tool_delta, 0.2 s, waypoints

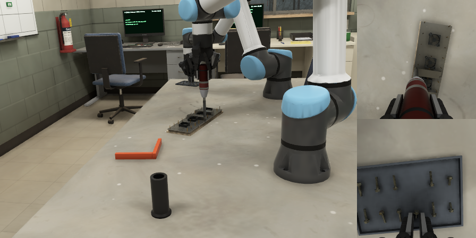R 55 434 2134, 1 100 1, -77 0 63, 8. L 84 259 1356, 0 100 0, -93 0 36, 36. Camera 463, -2 31 95, 100 5 0

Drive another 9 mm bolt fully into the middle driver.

R500500500500500500501 L500500499500500500490
